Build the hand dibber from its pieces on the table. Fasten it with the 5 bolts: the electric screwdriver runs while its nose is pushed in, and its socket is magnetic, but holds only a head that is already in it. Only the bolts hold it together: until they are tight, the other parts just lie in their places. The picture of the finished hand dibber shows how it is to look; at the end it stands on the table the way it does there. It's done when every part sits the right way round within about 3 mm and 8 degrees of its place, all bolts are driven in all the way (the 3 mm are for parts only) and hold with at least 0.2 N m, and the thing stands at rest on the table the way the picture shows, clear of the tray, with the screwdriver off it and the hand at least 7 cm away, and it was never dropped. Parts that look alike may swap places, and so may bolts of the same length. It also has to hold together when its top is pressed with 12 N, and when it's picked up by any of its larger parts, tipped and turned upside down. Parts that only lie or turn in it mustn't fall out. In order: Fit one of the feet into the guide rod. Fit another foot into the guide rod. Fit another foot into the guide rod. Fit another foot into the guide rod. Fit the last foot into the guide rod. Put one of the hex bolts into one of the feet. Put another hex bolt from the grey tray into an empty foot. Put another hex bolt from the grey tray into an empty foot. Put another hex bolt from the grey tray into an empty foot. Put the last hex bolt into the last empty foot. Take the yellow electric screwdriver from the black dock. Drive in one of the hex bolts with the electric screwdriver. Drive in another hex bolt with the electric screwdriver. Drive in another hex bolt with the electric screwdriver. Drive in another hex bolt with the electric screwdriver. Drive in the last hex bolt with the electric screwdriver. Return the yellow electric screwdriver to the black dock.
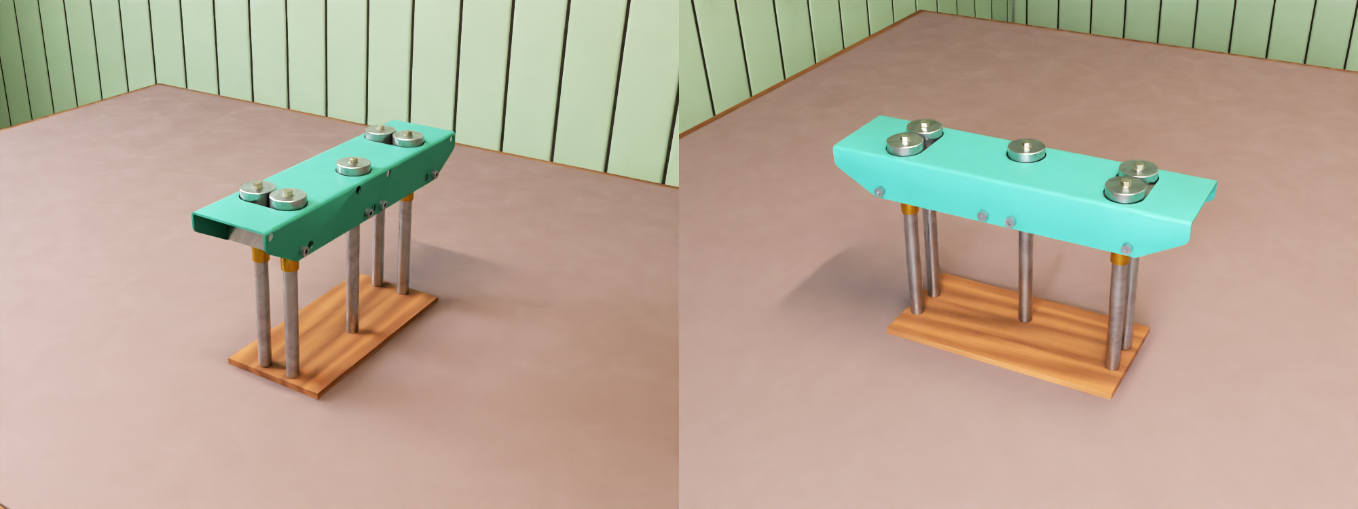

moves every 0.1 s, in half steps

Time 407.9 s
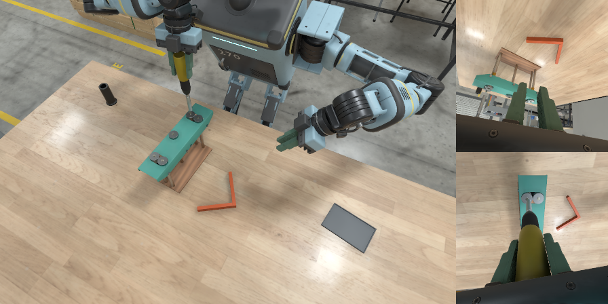C558 R465638403494598479595499469035e407607453 L533663358435576508487499401017e632646390

R495510505
hold
R500498500
hold
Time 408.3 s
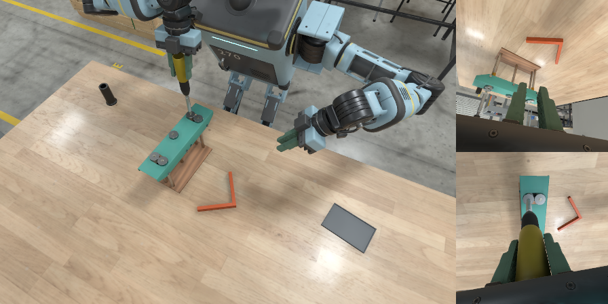C558 R465639403494598479595500469035e406608453 L533663358435576508487499401017e632646390

hold
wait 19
R500502498
R500504498
R500506498
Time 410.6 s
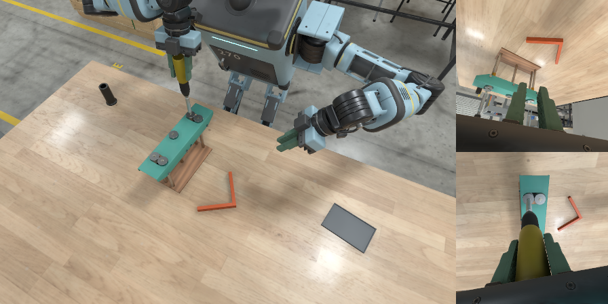C558 R465639403494598479595500469035e406608453 L533663358435576508487499401017e632646390

R500508498
R500510500e498498502
R500508500
R500510500
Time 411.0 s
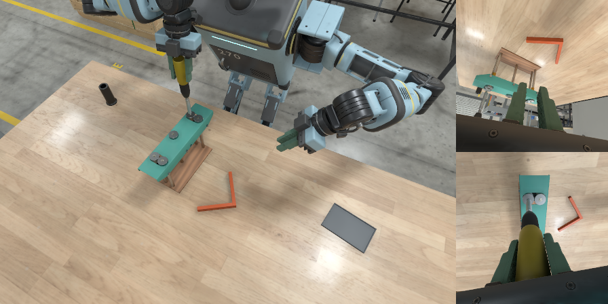C558 R465641403493598479595500469035e405608454 L533663358435576508487499401017e632646390

R500514500
R500514500
R500514498
R498514498
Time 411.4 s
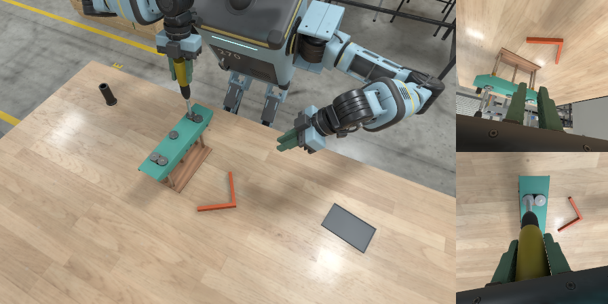C558 R465642403494598479595500469035e405609453 L533663358435576508487499401017e632646390

R500512498
R500510498
hold
hold
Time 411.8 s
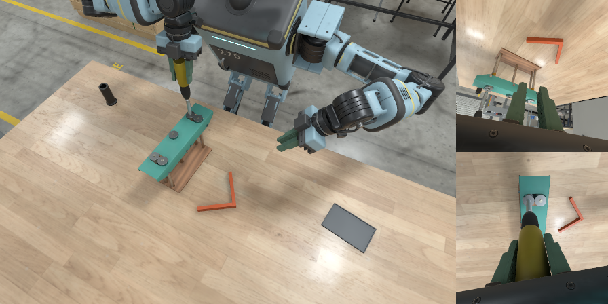C558 R465642403493598479595500469035e405609453 L533663358435576508487499401017e632646390

R500510498
hold
R500510498
hold
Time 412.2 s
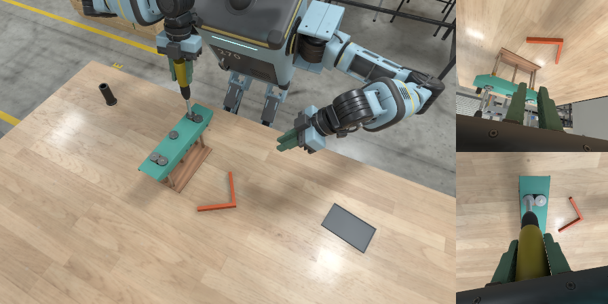C558 R465643403493598479595500469035e405609453 L533663358435576508487499401017e632646390

R500510498
hold
R500510498
hold
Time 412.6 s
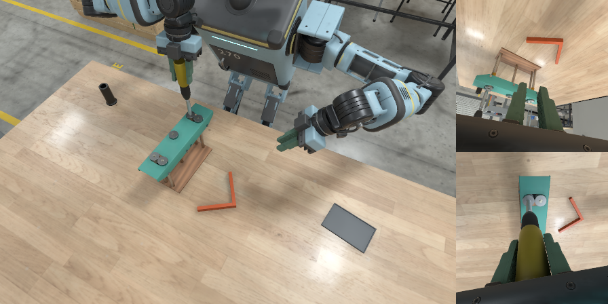C558 R465643403493598479595500469035e405609453 L533663358435576508487499401017e632646390

hold
hold
hold
hold
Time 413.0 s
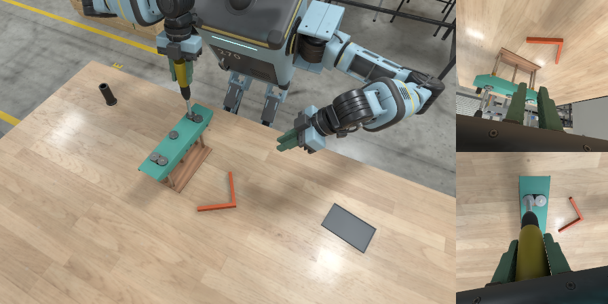C558 R465643403493598479595500469035e405609453 L533663358435576508487499401017e632646390

R500510498
hold
hold
hold
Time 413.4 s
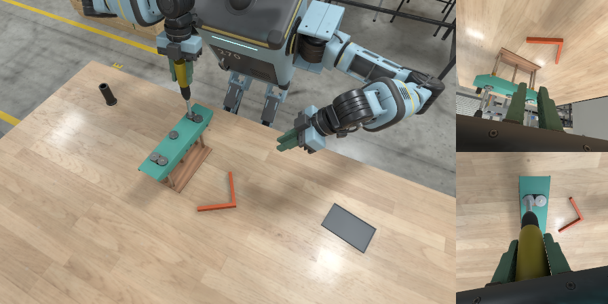C558 R465643403493598479595500469035e405609453 L533663358435576508487499401017e632646390

hold
hold
hold
hold
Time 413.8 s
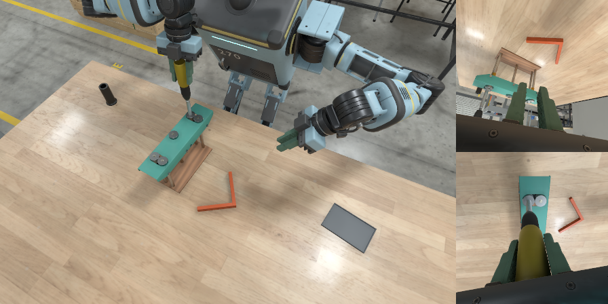C558 R465643403493598479595500469035e405609453 L533663358435576508487499401017e632646390

hold
R500510498
hold
hold
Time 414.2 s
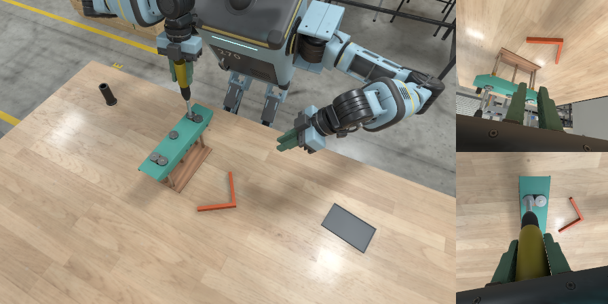C558 R465643403493598479595500469035e405609453 L533663358435576508487499401017e632646390

hold
hold
hold
hold
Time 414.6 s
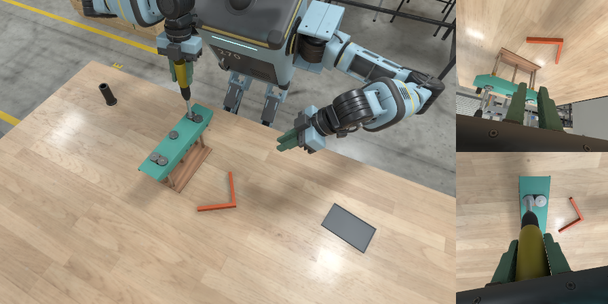C558 R465643403493598479595500469035e405609453 L533663358435576508487499401017e632646390

R500510498
hold
hold
hold
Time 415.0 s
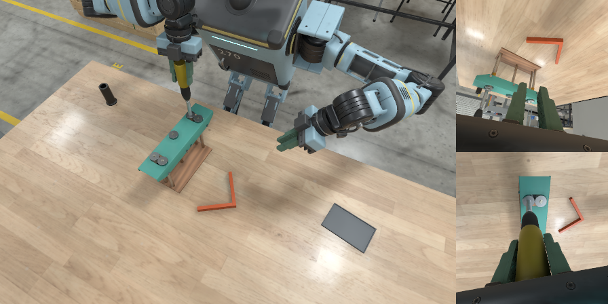C558 R465644403493598479595500469035e405609453 L533663358435576508487499401017e632646390

hold
R500510500
hold
hold
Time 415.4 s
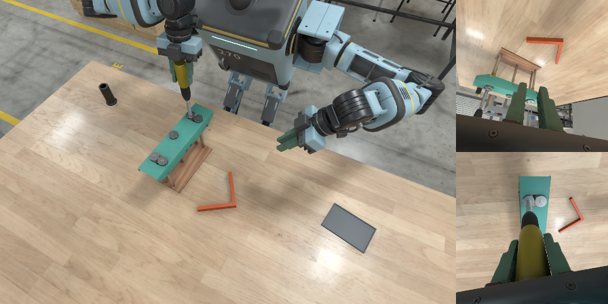C558 R465644403493598479595500470035e405609453 L533663358435576508487499401017e632646390

R500508498
hold
hold
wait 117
R500506498
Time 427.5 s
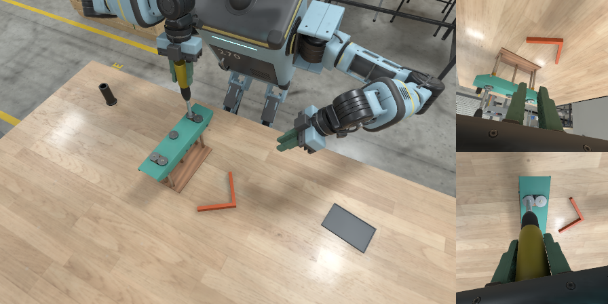C558 R465644403493598479595500469035e405609453 L533663358435576508487499401017e632646390

R500494498
R493482503
R472478515500502500500
R445476533500506500500
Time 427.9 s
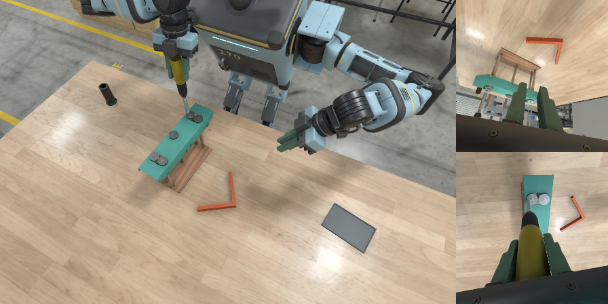C558 R461640405493598479595500468035e403609455 L534663358435576508487499401017e632646390

R424488549500510500500e447506563
R409500556500514500500
R405508558502516500500
R405512558502514500500e445530586
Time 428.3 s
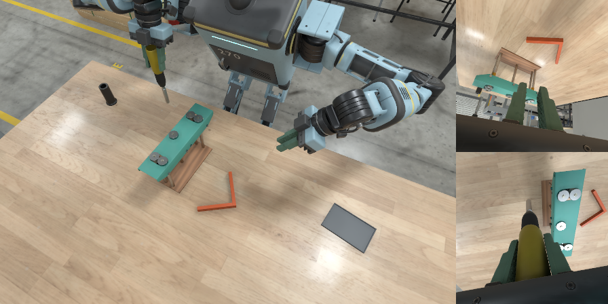C558 R442641417492598480591499459035e391613470 L533663358435576508487499401017e633646390

R407514558502514502500
R407514558500516502500
R407512556500516500500e464534592
R404510554502516500500
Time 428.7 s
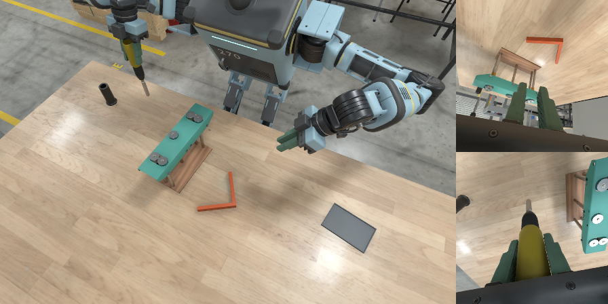C558 R422644429490598481586500449035e381620490 L533663358435576508487499401017e633646390

R402512555502514500500
R403514557500514500500
R405514558500516502500
R407514560500516502500
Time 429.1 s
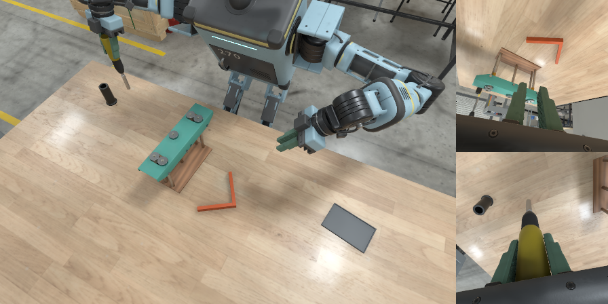C558 R401647441487598483580500440035e378629509 L533663358435576508487499401017e633646390

R407516560500516500500
R405518558500516500500
R405520558500514502500
R409524556500514502500
